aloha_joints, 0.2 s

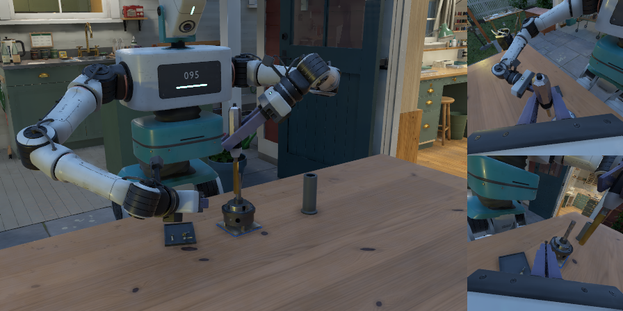R joints 64 45 -80 77 -39 85 -111, 391 -109 90, -49 78 -40, 81 58 14, 3. L joints 88 21 -75 74 -50 82 114, 441 -59 253, -39 -66 -64, -86 51 0, 30. Torso joints 299. Base. Camera 1305 -593 540, -81 51 -30, 54 84 -1
[1.531, 0.359, -1.318, 1.298, -0.881, 1.425, 1.996, 0.23, 1.113, 0.793, -1.398, 1.347, -0.676, 1.485, -1.930, 0.02, 0.299, 0.000, 0.000, 0.000]

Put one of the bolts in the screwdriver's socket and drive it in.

[1.552, 0.345, -1.315, 1.356, -0.879, 1.386, 2.062, 0.00, 1.054, 0.696, -1.370, 1.146, -0.530, 1.614, -1.935, 0.03, 0.299, 0.000, 0.000, 0.000]
